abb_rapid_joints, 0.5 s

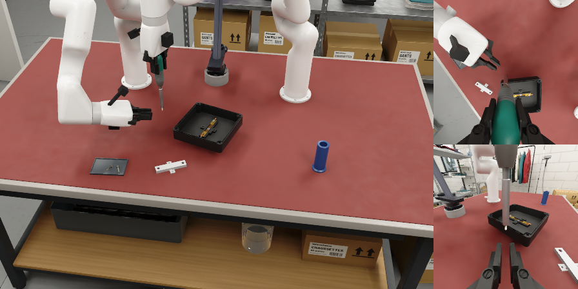R joints -4 32 -6 118 55 97 -157, 426 -189 873, -41 88 -23, 91 42 0, 12. L joints 51 19 3 80 -1 80 -60, 399 -131 1060, 0 0 -100, -91 41 0, 30. Camera 1718 254 1869, -76 -11 -64, -15 99 0
T_ROB_R: MoveAbsJ [-4.2,31.5,-6.4,117.8,55.2,97.4,-156.6], vmax, fine, tool0;
T_ROB_R: g_MoveTo 12.0;
T_ROB_L: MoveAbsJ [51.1,19.1,3.1,80.4,-0.9,80.5,-59.9], vmax, fine, tool0;
T_ROB_L: g_MoveTo 29.9;

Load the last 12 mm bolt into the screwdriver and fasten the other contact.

T_ROB_R: MoveAbsJ [-4.7,32.1,-6.6,116.9,54.7,98.1,-156.5], vmax, fine, tool0;
T_ROB_L: MoveAbsJ [51.0,12.2,-1.2,90.2,0.3,77.6,-27.7], vmax, fine, tool0;
T_ROB_L: g_MoveTo 0.2;
